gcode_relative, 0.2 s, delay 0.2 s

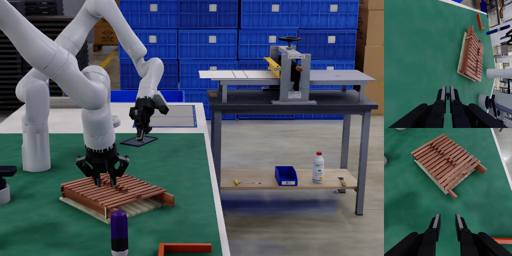R 389 -288 171, 0 50 -86, 100 0 0, 28. L 438 343 124, -10 -73 -67, -35 -61 71, 6. Camera 585 -1731 669, 2 97 -24, 100 -2 0

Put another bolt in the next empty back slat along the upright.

T2 G91 G1 X-4.9 Y-37.7 Z-3.8 A-6.0 B-9.7 C-6.5 S0.0
